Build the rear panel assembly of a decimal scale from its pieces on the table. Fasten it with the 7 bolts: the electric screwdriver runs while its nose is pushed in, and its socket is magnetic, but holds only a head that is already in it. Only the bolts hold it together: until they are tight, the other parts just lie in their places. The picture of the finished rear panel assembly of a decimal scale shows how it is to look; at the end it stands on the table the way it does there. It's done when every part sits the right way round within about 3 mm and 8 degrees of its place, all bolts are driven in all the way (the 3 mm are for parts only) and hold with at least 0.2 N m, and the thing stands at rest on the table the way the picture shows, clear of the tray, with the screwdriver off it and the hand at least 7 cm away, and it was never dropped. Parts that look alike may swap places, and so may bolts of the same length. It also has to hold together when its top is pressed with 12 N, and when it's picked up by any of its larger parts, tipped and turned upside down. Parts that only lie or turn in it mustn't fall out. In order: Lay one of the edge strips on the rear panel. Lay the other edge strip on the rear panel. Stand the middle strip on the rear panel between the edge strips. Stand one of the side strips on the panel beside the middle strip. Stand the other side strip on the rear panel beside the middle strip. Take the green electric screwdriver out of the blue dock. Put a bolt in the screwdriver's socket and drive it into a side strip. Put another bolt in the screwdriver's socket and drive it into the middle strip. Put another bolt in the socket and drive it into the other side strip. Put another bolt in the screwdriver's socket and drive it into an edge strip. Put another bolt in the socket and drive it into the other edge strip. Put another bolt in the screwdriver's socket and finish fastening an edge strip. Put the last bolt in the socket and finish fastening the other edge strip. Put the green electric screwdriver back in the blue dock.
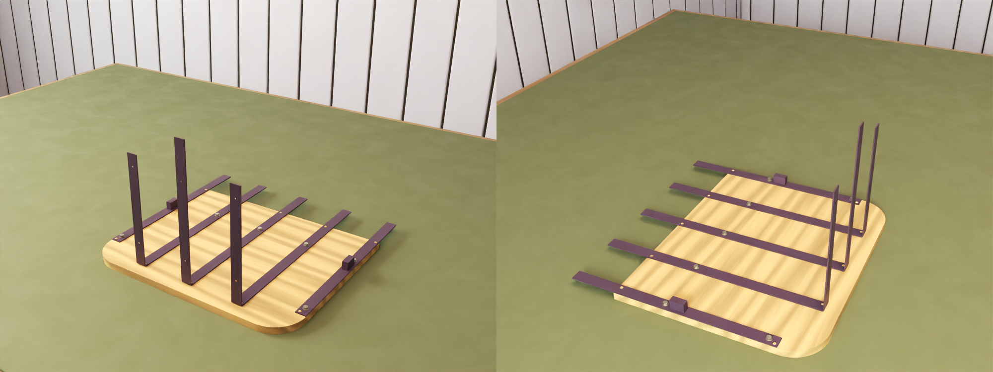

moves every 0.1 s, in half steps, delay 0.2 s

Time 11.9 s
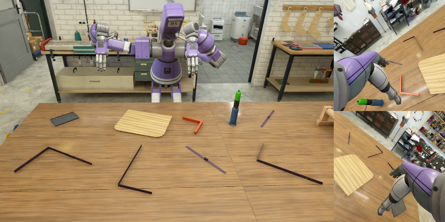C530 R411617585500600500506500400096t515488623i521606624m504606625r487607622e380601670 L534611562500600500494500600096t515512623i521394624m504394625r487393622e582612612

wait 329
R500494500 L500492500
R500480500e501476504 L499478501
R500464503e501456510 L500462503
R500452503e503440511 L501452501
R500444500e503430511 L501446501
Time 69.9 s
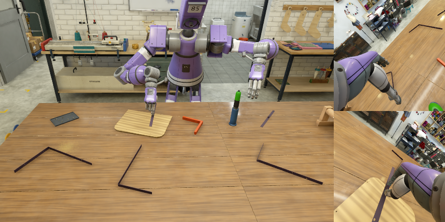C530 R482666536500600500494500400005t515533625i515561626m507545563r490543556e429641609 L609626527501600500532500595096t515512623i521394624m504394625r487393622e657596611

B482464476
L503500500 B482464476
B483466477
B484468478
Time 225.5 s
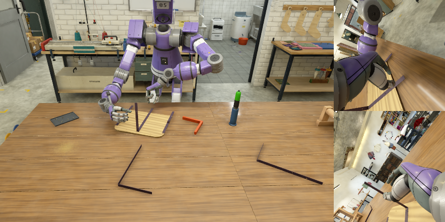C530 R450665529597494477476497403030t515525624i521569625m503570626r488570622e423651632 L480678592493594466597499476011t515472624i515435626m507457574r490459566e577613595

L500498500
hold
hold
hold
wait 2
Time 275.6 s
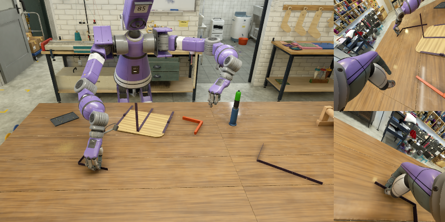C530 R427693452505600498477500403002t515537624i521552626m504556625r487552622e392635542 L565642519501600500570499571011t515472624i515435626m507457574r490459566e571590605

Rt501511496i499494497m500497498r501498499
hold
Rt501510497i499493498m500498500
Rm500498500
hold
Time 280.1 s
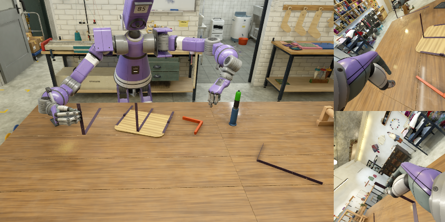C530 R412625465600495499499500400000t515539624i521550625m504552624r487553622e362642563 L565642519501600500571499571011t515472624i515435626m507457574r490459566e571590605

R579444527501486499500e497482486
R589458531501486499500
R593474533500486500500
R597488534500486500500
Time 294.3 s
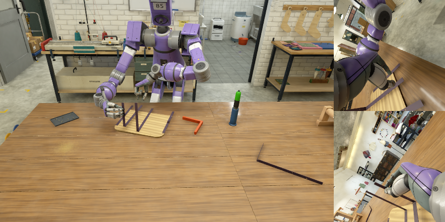C530 R442660529597495476476506403000t516538624i521551625m505553624r487553622e415656636 L461676596492594466597500476011t515472624i515435626m507457574r490459566e554618571

hold
hold
Rt501506498
hold
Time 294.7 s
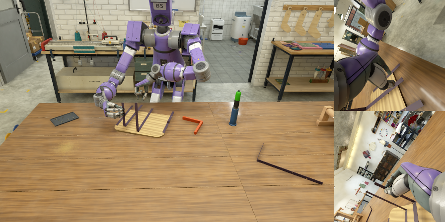C530 R442660529597495476476506403000t516538624i521551625m505553624r487553622e415656636 L461676596492594466597500476011t515472624i515435626m507457574r490459566e554618571

hold
hold
hold
hold
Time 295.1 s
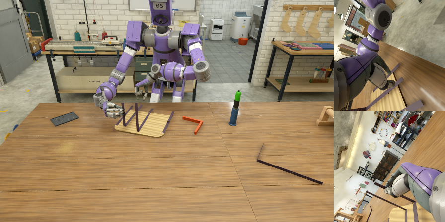C530 R442660529597495476476506403000t516538624i521551625m505553624r487553622e415656636 L461676596492594466597500476011t515472624i515435626m507457574r490459566e554618571

hold
hold
hold
hold
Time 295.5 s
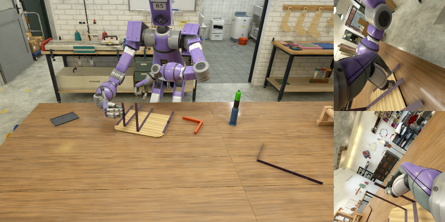C530 R442660529597495476476506403000t516538624i521551625m505553624r487553622e415656636 L461676596492594466597500476011t515472624i515435626m507457574r490459566e554618571

hold
hold
hold
hold
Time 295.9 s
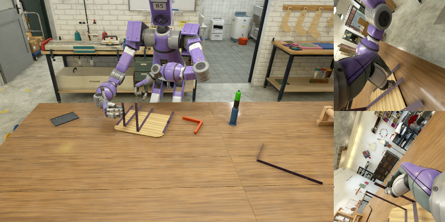C530 R442660529597495476476506403000t516538624i521551625m505553624r487553622e415656636 L461676596492594466597500476011t515472624i515435626m507457574r490459566e554618571

hold
hold
hold
hold
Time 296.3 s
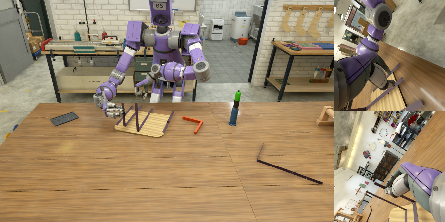C530 R442660529597495476476506403000t516538624i521551625m505553624r487553622e415656636 L461676596492594466597500476011t515472624i515435626m507457574r490459566e554618571

hold
hold
hold
hold
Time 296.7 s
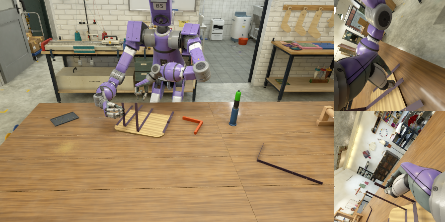C530 R442660529597495476476506403000t516538624i521551625m505553624r487553622e415656636 L461676596492594466597500476011t515472624i515435626m507457574r490459566e554618571

hold
hold
hold
hold
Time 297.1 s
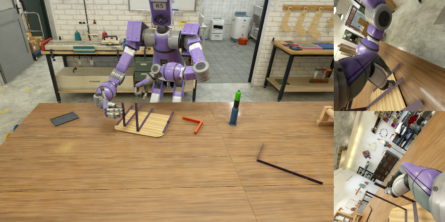C530 R442660529597495476476506403000t516538624i521551625m505553624r487553622e415656636 L461676596492594466597500476011t515472624i515435626m507457574r490459566e554618571

hold
hold
hold
hold
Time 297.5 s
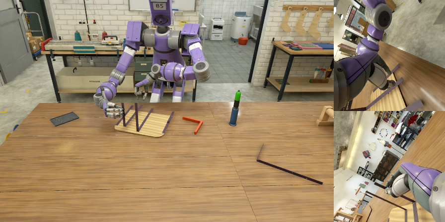C530 R442660529597495476476506403000t516538624i521551625m505553624r487553622e415656636 L461676596492594466597500476011t515472624i515435626m507457574r490459566e554618571

hold
hold
hold
hold
hold
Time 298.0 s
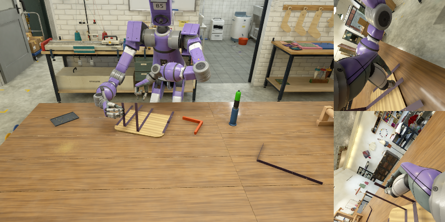C530 R442660529597495476476506403000t516538624i521551625m505553624r487553622e415656636 L461676596492594466597500476011t515472624i515435626m507457574r490459566e554618571

hold
hold
hold
hold
R500504500503500500500
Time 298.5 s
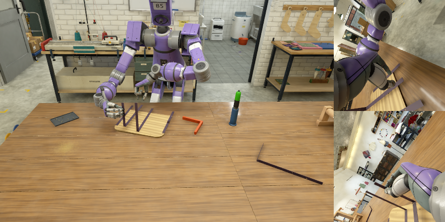C530 R442660529597495476476506403000t516538624i521551625m505553624r487553622e415656636 L461676596492594466597500476011t515472624i515435626m507457574r490459566e554618571

R501510501506498500500
R503516500507498499500
R503518500509498497500
R503518500507498499500
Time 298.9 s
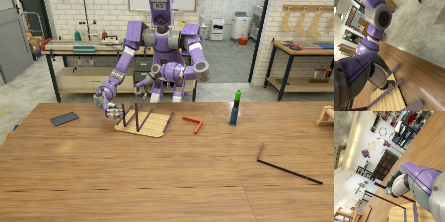C530 R442661529597495476477509403000t516538624i521551625m505553624r487553622e415655636 L461676596492594466597500476011t515472624i515435626m507457574r490459566e554618571

R500512500
R500508500m500499500
R500504500
hold
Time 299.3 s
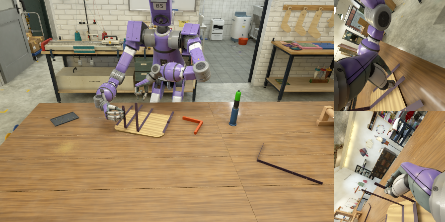C530 R443665529597496477478512403000t516538624i521551625m505553624r487553622e415655635 L461676596492594466597500476011t515472624i515435626m507457574r490459566e554618571

hold
hold
hold
hold
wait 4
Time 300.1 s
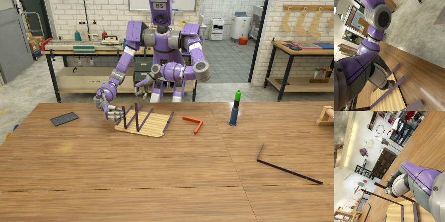C530 R443665529597496477478512403000t516538624i521551625m505553624r487553622e415655635 L461676596492594466597500476011t515472624i515435626m507457574r490459566e554618571

Rr500496498
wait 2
Rr501497499
Rr501498499
hold
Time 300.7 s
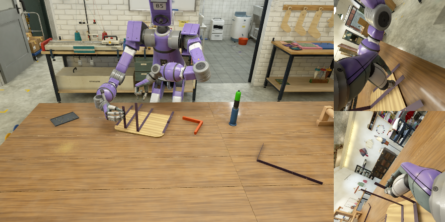C530 R443665529597496477478512403000t515538624i521551625m505552624r487553621e415655635 L461676596492594466597500476011t515472624i515435626m507457574r490459566e554618571

hold
hold
hold
hold
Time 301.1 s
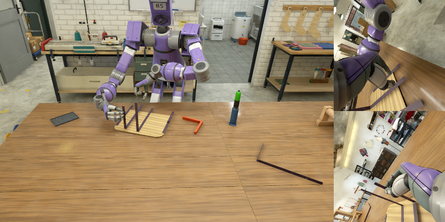C530 R443665529597496477478512403000t516538624i521551625m505552624r487553622e415655635 L461676596492594466597500476011t515472624i515435626m507457574r490459566e554618571

hold
hold
hold
hold
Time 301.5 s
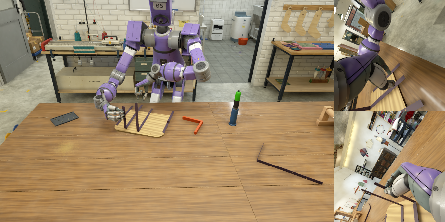C530 R443665529597496477478512403000t516538624i521551625m505552624r487553622e415655635 L461676596492594466597500476011t515472624i515435626m507457574r490459566e554618571

hold
hold
hold
hold
